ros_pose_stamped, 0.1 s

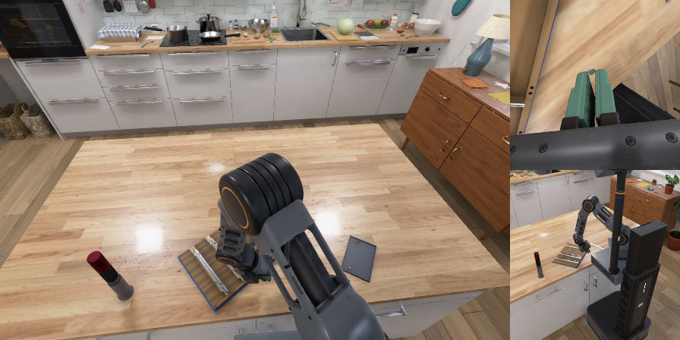R 362 103 75, -1 -52 -86, -25 -83 50, 6. Base. Camera 23 161 829, 73 -5 -68, -7 -100 0
pose: {position: {x: 0.3623, y: 0.1030, z: 0.0748}, orientation: {x: 0.955, y: -0.126, z: 0.028, w: 0.266}}
gripper: {position: 0.0060}
base: {forward: 0.0000, left: 0.0000, turn_left: 0.000}

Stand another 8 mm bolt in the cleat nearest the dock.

pose: {position: {x: 0.3611, y: 0.1520, z: 0.0763}, orientation: {x: 0.945, y: -0.252, z: 0.070, w: 0.199}}
gripper: {position: 0.0000}
base: {forward: -0.0001, left: 0.0000, turn_left: 0.000}
